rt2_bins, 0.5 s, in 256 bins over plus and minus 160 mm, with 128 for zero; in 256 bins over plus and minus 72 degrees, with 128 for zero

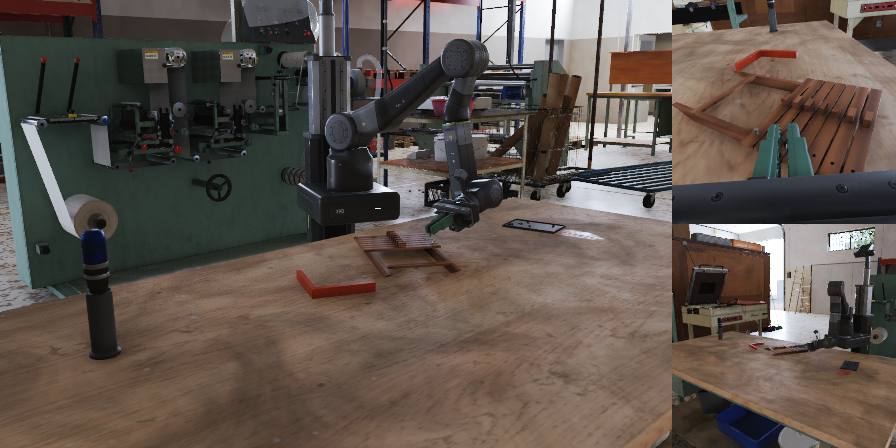R 540 52 54, 39 -88 -26, -91 -41 0, 6. Base. Camera 1902 -624 420, -93 29 -23, 30 95 -1

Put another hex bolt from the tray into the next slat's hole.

0 136 124 127 128 128 128 255 128 128 128
